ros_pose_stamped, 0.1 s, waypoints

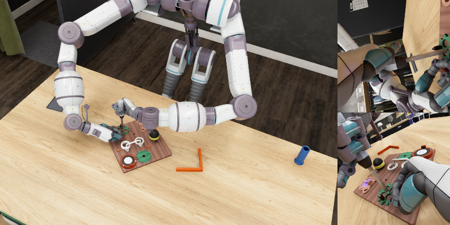R 590 -116 778, -75 32 -58, 39 92 0, 0, tips 25 51 132, 28 65 135, 9 54 84. L 605 -162 921, 46 -82 -34, 85 52 -11, 0, tips 84 -118 98, 31 -42 82, 7 -44 70. Base. Camera 1550 543 2149, -64 -26 -72, -43 90 5
right_pose: {position: {x: 0.5903, y: -0.1156, z: 0.7781}, orientation: {x: -0.178, y: -0.871, z: -0.092, w: 0.448}}
right_gripper: {position: 0.0000}
right_thumb: {thumb_x: 0.0251, thumb_y: 0.0508, thumb_z: 0.1321}
right_index: {index_x: 0.0278, index_y: 0.0647, index_z: 0.1350}
right_middle: {middle_x: 0.0085, middle_y: 0.0542, middle_z: 0.0845}
left_pose: {position: {x: 0.6052, y: -0.1618, z: 0.9207}, orientation: {x: 0.374, y: 0.729, z: -0.318, w: 0.477}}
left_gripper: {position: 0.0000}
left_thumb: {thumb_x: 0.0839, thumb_y: -0.1177, thumb_z: 0.0976}
left_index: {index_x: 0.0313, index_y: -0.0418, index_z: 0.0820}
left_middle: {middle_x: 0.0073, middle_y: -0.0441, middle_z: 0.0704}
base: {forward: 0.0000, left: 0.0000, turn_left: 0.000}

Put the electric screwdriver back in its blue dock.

right_pose: {position: {x: 0.5897, y: -0.1157, z: 0.7765}, orientation: {x: -0.178, y: -0.871, z: -0.092, w: 0.449}}
right_thumb: {thumb_x: 0.0242, thumb_y: 0.0509, thumb_z: 0.1323}
right_index: {index_x: 0.0277, index_y: 0.0635, index_z: 0.1344}
right_middle: {middle_x: 0.0085, middle_y: 0.0543, middle_z: 0.0845}
left_pose: {position: {x: 0.6052, y: -0.1617, z: 0.9206}, orientation: {x: 0.377, y: 0.732, z: -0.314, w: 0.472}}
left_thumb: {thumb_x: 0.0839, thumb_y: -0.1180, thumb_z: 0.0980}
left_index: {index_x: 0.0313, index_y: -0.0443, index_z: 0.0778}
left_middle: {middle_x: 0.0076, middle_y: -0.0486, middle_z: 0.0687}
base: {forward: 0.0004, left: -0.0001, turn_left: -0.001}
